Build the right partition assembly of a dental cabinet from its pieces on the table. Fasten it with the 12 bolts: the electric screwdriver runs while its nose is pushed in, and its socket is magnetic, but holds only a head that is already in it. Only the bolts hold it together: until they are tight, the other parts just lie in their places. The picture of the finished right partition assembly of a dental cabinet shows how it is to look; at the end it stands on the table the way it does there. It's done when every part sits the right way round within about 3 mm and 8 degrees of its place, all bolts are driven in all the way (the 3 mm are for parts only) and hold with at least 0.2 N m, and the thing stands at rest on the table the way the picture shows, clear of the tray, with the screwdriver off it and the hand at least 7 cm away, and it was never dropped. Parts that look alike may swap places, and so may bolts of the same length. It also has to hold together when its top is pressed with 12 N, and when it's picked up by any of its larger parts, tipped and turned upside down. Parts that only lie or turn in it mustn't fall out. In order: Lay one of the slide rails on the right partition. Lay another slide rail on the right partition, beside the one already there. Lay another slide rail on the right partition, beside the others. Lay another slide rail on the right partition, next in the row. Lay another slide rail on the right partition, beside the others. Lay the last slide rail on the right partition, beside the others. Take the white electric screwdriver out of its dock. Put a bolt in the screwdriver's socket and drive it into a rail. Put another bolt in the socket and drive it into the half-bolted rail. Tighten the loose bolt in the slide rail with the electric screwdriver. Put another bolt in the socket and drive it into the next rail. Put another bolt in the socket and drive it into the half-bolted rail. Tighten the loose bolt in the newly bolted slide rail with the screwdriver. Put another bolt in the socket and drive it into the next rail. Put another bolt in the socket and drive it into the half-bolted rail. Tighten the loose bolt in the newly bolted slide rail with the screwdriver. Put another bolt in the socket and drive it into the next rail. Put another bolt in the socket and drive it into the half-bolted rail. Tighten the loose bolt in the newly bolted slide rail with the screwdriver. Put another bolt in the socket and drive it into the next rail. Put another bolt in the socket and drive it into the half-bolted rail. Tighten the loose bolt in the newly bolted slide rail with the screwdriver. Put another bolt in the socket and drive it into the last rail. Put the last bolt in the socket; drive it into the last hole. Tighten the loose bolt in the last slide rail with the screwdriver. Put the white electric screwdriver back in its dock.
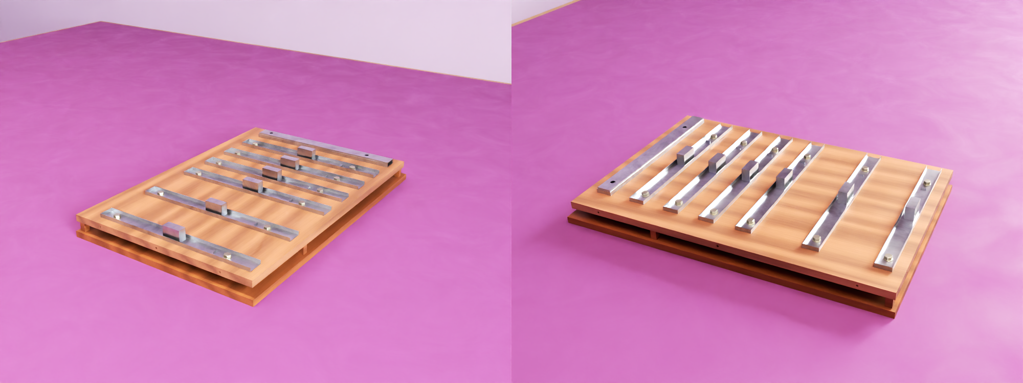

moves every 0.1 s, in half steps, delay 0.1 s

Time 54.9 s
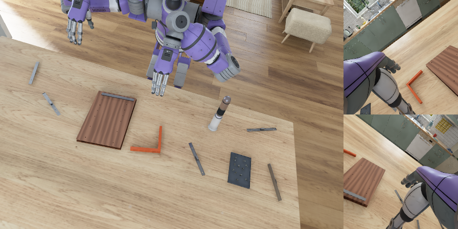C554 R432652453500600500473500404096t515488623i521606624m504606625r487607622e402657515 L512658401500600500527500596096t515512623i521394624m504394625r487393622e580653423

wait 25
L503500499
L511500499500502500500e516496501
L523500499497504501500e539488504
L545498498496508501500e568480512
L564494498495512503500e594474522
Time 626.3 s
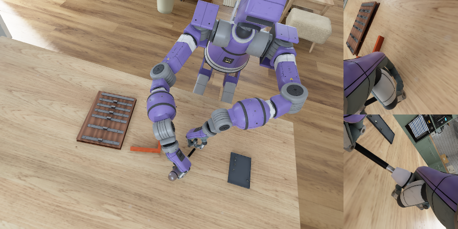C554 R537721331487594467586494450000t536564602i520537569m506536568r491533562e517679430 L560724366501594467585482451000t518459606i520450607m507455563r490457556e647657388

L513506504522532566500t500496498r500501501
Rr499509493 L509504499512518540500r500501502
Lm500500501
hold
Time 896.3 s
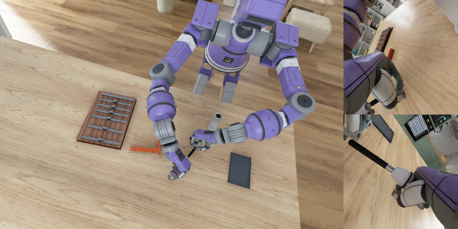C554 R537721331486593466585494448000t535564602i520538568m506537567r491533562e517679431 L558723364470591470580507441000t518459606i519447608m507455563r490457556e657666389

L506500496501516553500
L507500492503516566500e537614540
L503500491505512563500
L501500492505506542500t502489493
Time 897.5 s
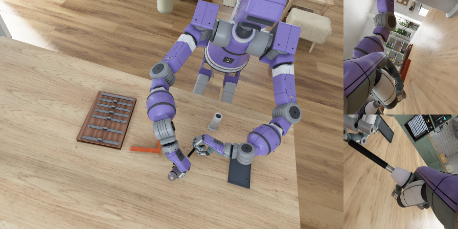C554 R537721331486593466585494448000t535564602i520538568m505537567r491533562e517679430 L557721362432573490559546434000t518459606i520448608m507456568r490458560e656687395

L497498497521514475500i500504498
L499498497518512478500r500500501
L499496497515510480500
Ri501508489 L499496497511506478500
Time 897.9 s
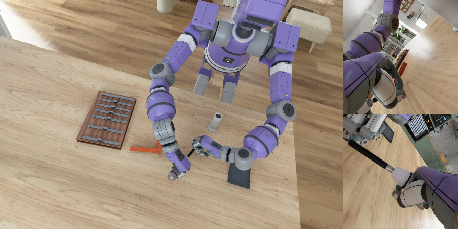C554 R537721331486593466586494449000t535564602i519538568m505537567r491533562e517679430 L557721362444583507560546434000t518458606i519449607m507456569r490459561e645680393

L497496497501498473500i501504498
L494496498482484458500t501495497m500500499r500500499e516450482
L494496500467474447500t500497498i500503498
Ri502508489 L492496504458468442500t500496498i500504498e511404480
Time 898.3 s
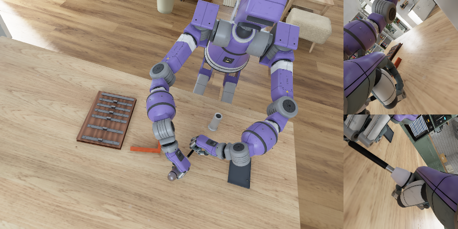C554 R536720331486593466585494448000t535564602i520538568m505537567r491533562e517679430 L557722362470595494576519438000t518458606i520449607m507456568r490459561e646670390

R504498501500500500500 L490498505454464436500
L489498503450462433500t500494497i501505498
L492502499450464435500t500496498i501503498e394400522
L494498498463474454500
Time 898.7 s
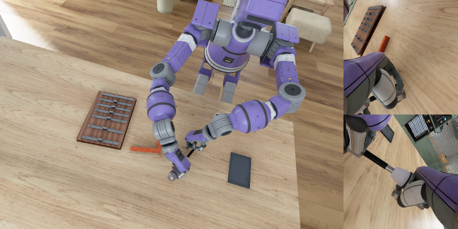C554 R536721331486593466586494449000t535564602i520538568m505537567r491533562e517679430 L558722362523589460584461463000t518459606i519449607m507456568r490459560e633648391

L497496497483488482500m500500501
Lr500500501
L501502496498500499500
hold
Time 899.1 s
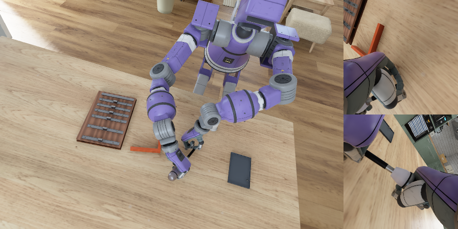C554 R537720331486593466586494449000t535564602i520538568m505537567r491533562e517679430 L558721361532583455582452470000t518459606i520449607m507456569r490459561e628645392

Rr499509494
hold
L502502501503502503500
L504502501506504508500r500500499
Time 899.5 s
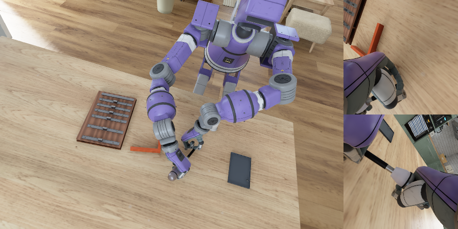C554 R537721331486593465586494449000t535564602i520538568m505537567r490534562e517679430 L558721361531584455583453469000t518459606i520449607m507456569r490459561e628645392

Ri501508489 L503504503m500500499
R501496503 L504504506m500500498r500500498
L505506510503502503500t500497499i500502499
L510508509507506511500r500499499
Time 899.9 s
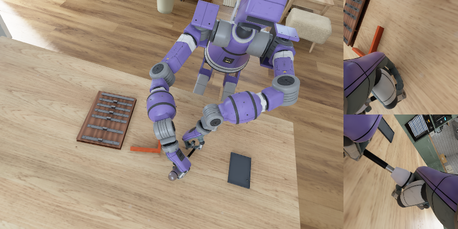C554 R537721331486593465586494449000t535564602i520538568m505537567r490534562e516680431 L558722363527586457584457467000t518459606i520449607m507456567r490459560e631645391

L513508511518518529500
L517506512525528551500
Rr500508493 L518506510527534566500m500500499e619592491
L515506505526534569500
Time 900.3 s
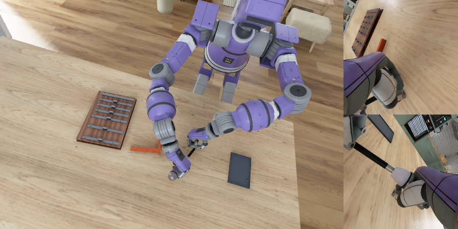C554 R537720331486593466586494449000t535564602i520538568m505537567r491534562e517679431 L560724366491595469584491447000t518458606i520449607m507456567r490458559e650657388

L510504501515522549500
L504502499506508521500
hold
L500500500500500500500
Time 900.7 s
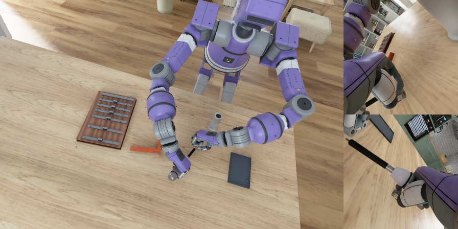C554 R537720331486593466585494448000t535564602i520538568m506537567r491534562e517679431 L560724366467592478578513439000t518458606i520449607m507456566r490458559e659669390

hold
hold
Rr499508492
hold
hold
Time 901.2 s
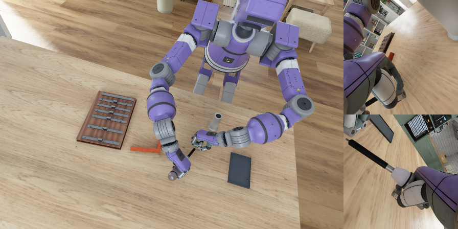C554 R537720331486593466586494448000t535564602i520538568m506537567r491533562e517679431 L560724366467592478578513439000t518458606i520449607m507456566r490458559e658669390

hold
hold
Rr499508493
hold
hold
hold
Ri500508489 L500500500
hold
hold
hold
hold
Ri501508489
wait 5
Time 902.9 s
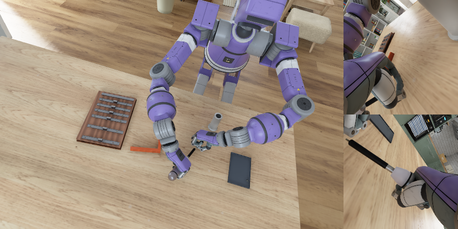C554 R537720331486593466585494448000t535564602i520538568m505537567r490533562e517679431 L560724366467592478578513439000t518458606i520449607m507456566r490458559e658669390

Ri502508489m499507492
hold
hold
Rm500507492
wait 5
R498496499 L503496497501498498500
R497496497i501508489 L508490494504494495500
R487486496497502501500 L520480485504486493500t500499499i500501499m500500502r500501501
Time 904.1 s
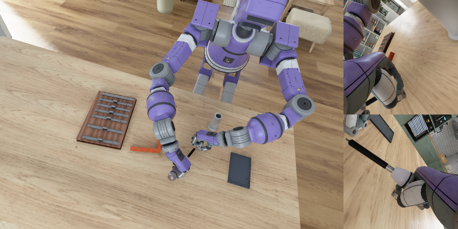C554 R536720331486593466586494449000t535564602i520538568m505537567r490533562e517679430 L561723365470593478580512441000t518458606i520449607m507456566r490458559e659668390

R478480497497504503500 L531470476505476491500t499503500i499496500m500500505r500501504
R460468500494508506500r500509494 L543464466508466490500t500506500i499493500m500500504r500501505e530450497
R446456505489512509500m501507492 L554464457511458487500t500506500r500501505
R430446513483516513500e445486539 L563472449513454487500t500504500m499500502
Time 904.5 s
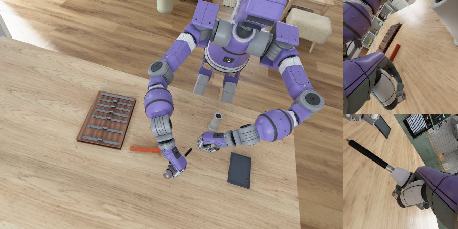C554 R528714330480590462583495444000t535564602i520538568m505537567r491534562e512677433 L570716358482596478592508462000t518463606i519443607m507456570r490459564e665658389

R424444519482518517500 L568484449513450487500
R420448526481520519500m500507492 L570494447513448487500i500499500m500500502r500500501
R417456529481522519500r499508493 L570498447512448489500m500500502e525466506
R416462531480522521500 L570500447513448492500m500500502
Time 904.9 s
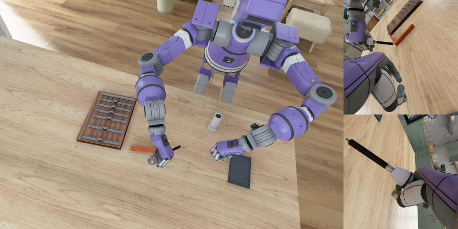C554 R510703335462580454574497433000t535564602i520538568m506537567r491534562e500675444 L586715347498599483600502499001t518465606i519442607m506456572r490460566e672651391

R415460535479524525500 L573498446513446492500m500500502
R416462538480524527500 L573498446513446494500
R413460539482526528500 L572502448511448497500e515482505
R416462544482528530500i500508489 L571512445511450497500
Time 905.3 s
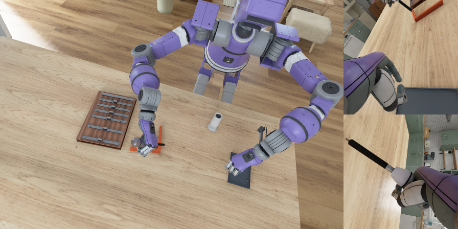C554 R491694343439563452561499421000t535564602i520538568m506537567r491534562e492674456 L602715336507600495592496538001t518465606i519441607m506456574r490460566e676647392

R420464543483528532500r499508493 L566522446511450499500
R422468539484528535500m499507492 L559530454508456503500
R420466537486530537500 L550530464502466507500
R422474539487532540500 L537526476496478513500
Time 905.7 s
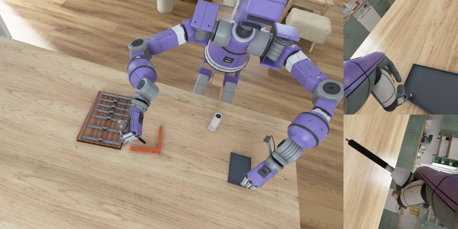C554 R473686352417539461543502410000t535564602i520538568m505537567r491534562e489676464 L615720326505600503576494565001t518465606i519441607m506456574r490460566e678649393

R426484539489534541500i501508489e497512516 L523516489488490517500
R439496531492530537500m500507492 L509506497489498513500e524504510
R452504524494524532500
R467506517496518524500
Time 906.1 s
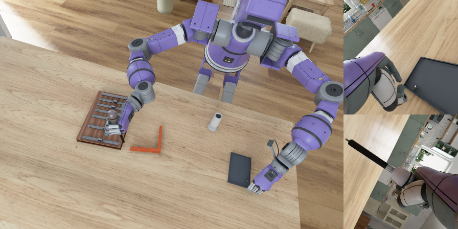C554 R457684360403509480521504402000t535564602i520538568m505537567r491534562e489678467 L617722325496600497573505569001t518465606i519441607m506456574r490460566e683651395

R485506508499510515500
R492500504500506506500
Ri502508489
L500500500
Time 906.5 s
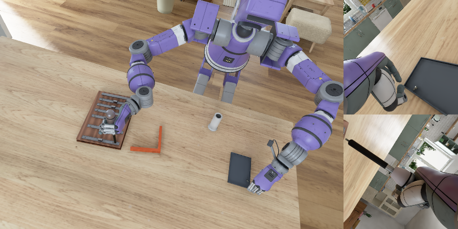C554 R456684361402505483517504402000t535564602i520538568m505537567r491534562e490680466 L617722325496600497573505568001t518465606i519441607m506456574r490460566e683651395

hold
R503498499r500508492
hold
Rm501507492
hold
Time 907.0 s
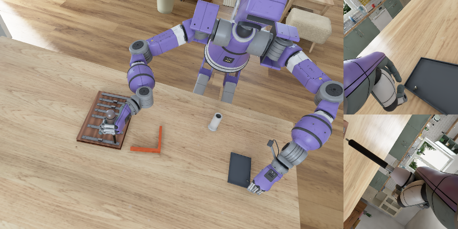C554 R456684361402505483517504402000t535564602i520538568m506537567r491533561e490680466 L617722325496600497573505568001t518465606i519441607m506456574r490460566e683651395

Rr499508493
Rm500507492
hold
Ri501508490
hold
hold
hold
Rm499507492
Ri500509489
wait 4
Rr499509494
hold
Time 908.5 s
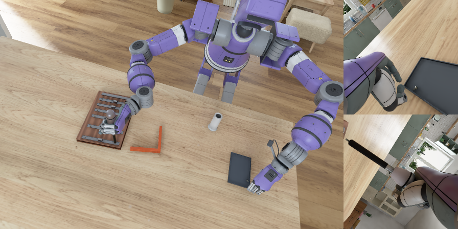C554 R456684361402505483517504402000t535564602i519538568m505537567r491533561e490680466 L617722325496600497573505568001t518465606i519441607m506456574r490460566e683651395

R497500501i501508489m500507492
R492504506r499508493
R484506510i502508489
R484508510
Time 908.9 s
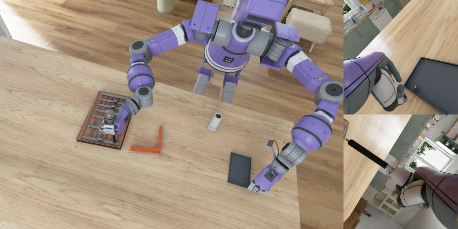C554 R455685361401505483517504402000t535564602i520538568m505537567r490534562e489680467 L617722325496600497573505568001t518465606i519441607m506456574r490460566e683651395

R490506505
R495502503
hold
hold
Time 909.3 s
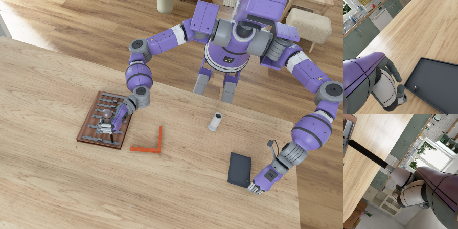C554 R453686363402505483517504402000t535564602i520538568m505537567r490534562e489680468 L617722325496600497573505568001t518465606i519441607m506456574r490460566e683651395

R502500501m501507492
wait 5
R500500500m500507492
R503502499r500508493
R503504499
R502504501m499507493
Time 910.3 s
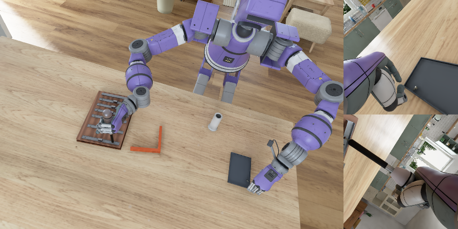C554 R453686362402505483517504402000t535564602i520538568m506537567r491534562e489680468 L617722325496600497573505568001t518465606i519441607m506456574r490460566e683651395

R501504503
hold
Ri501509490r499508493
R502500501
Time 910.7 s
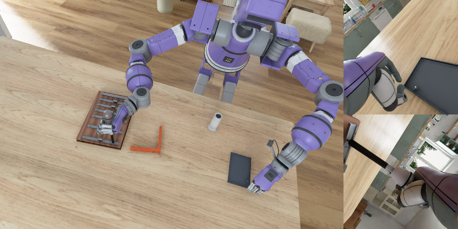C554 R453687363402505483517504402000t535564602i520538568m505537567r491534562e489681468 L617722325496600497573505568001t518465606i519441607m506456574r490460566e683651395

Rm500507492
R501502503
hold
R500500500
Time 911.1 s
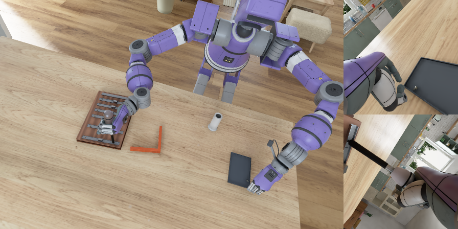C554 R453687363402505483517504402000t535564602i520538568m505537567r491534562e489681469 L617722325496600497573505568001t518465606i519441607m506456574r490460566e683651395

R498502499501500498500
R498504499
R500498500i501508489
hold
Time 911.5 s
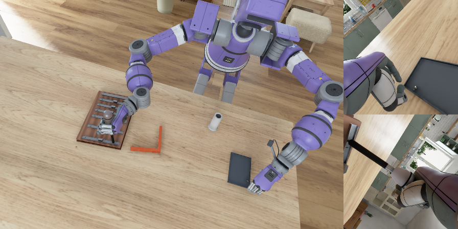C554 R453688363402505483517504402000t535564602i520538568m505537567r491534562e489681469 L617722325496600497573505568001t518465606i519441607m506456574r490460566e683651395

hold
R500498500
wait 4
R497502501
R497504501
R497506501
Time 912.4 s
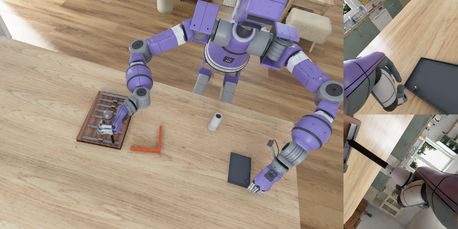C554 R453688363402505483517504402000t535564602i520538568m505537567r491534562e489681469 L617722325496600497573505568001t518465606i519441607m506456574r490460566e683651395

R497506501
R499508502
R500510500
Rm501507492
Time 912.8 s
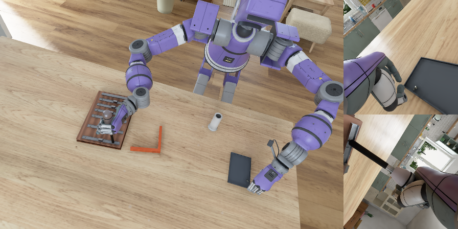C554 R453688363402506483517504402000t535564602i520538568m505537567r491534562e489681469 L617722325496600497573505568001t518465606i519441607m506456574r490460566e683651395

hold
hold
hold
Rm500507492
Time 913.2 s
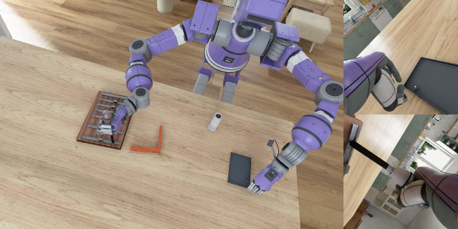C554 R453688363402506483517504402000t535564602i520538568m506537567r491534562e489681469 L617722325496600497573505568001t518465606i519441607m506456574r490460566e683651395

hold
hold
hold
hold
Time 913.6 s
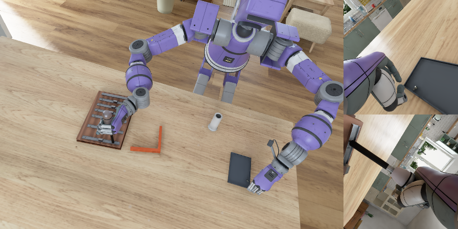C554 R453688363402506483517504402000t535564602i520538568m506537567r491534562e489681469 L617722325496600497573505568001t518465606i519441607m506456574r490460566e683651395

R500506500
hold
hold
hold
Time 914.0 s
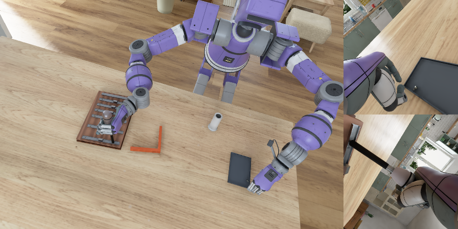C554 R453689363402506483517504402000t535564602i520538568m505537567r491534562e489681469 L617722325496600497573505568001t518465606i519441607m506456574r490460566e683651395

Rm499507492
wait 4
R498506499500496500500
R499504497500492500500
R501502496501492503500m501507492
R501502496501494503500
R501502498
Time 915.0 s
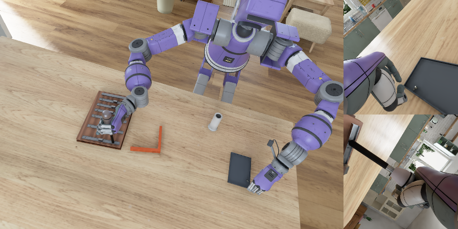C554 R453688362403506479522504402000t535564602i520538568m506537567r491534562e489680470 L617722325496600497573505568001t518465606i519441607m506456574r490460566e683651395

R500500500
R503496499
R503492499
R503486499
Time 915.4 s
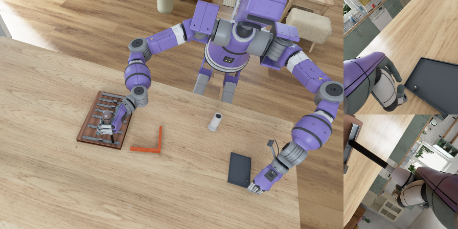C554 R453688362403506478522504403000t535564602i520538568m506537567r491534562e489680470 L617722325496600497573505568001t518465606i519441607m506456574r490460566e683651395

R502484501
R502488501
hold
R500498500m499507491
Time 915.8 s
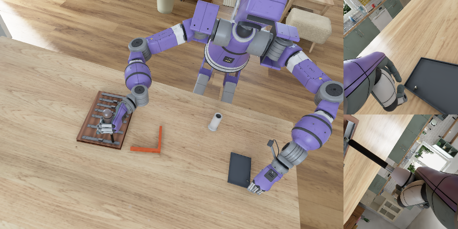C554 R453686362403505478522504403000t535564602i520538568m506537567r491534562e488680470 L617722325496600497573505568001t518465606i519441607m506456574r490460566e683651395

R500498500
hold
hold
hold
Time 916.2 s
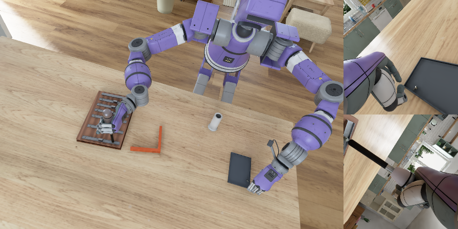C554 R453686362403505478522504403000t535564602i520538568m505537567r490534562e488680470 L617722325496600497573505568001t518465606i519441607m506456574r490460566e683651395

hold
Rm500507492
hold
hold
Rr499508493
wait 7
Ri501508488m501507492
hold
hold
Ri501508489
Rm500507492
hold
hold
hold
hold
hold
hold
Rm499507493
hold
hold
hold
hold
hold
hold
Rm500507492
hold
hold
hold
hold
hold
hold
Rm501507492
hold
Rr500508493
hold
Ri501509490
hold
Rm500507492
hold
hold
Rm499507492
Rr499508493
L500502506503500497500t500496500i500504500
Ri501508489 L498506518510502489500
L496510526515504480500i500504500
